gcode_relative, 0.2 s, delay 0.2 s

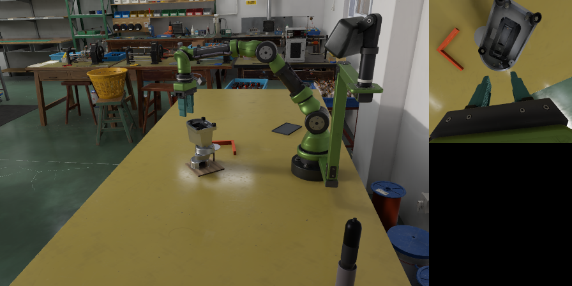R 505 -34 229, 1 4 -100, 31 95 4, 44. Camera 173 1244 648, 16 -91 -39, -99 -16 -4

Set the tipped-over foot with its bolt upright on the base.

G91 G1 X-7.4 Y7.3 Z-1.1 A0.2 B-0.3 C-0.5 S43.8
